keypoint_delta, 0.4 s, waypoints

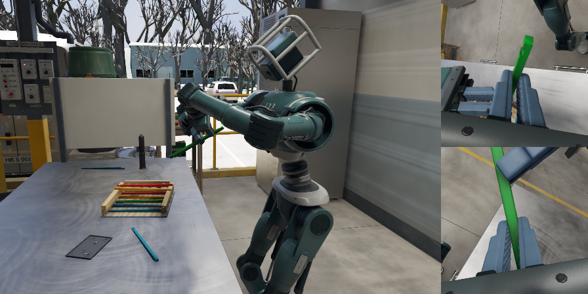R -74 243 1173, 34 45 -83, -67 -51 -55, 10. L -33 207 1136, 30 67 68, 7 69 -72, 7. Base. Camera 1387, 0 22 97, 100 -1 0

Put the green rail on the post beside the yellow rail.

R499500501495494494509505505 L501499500500519481496484518 B500500500
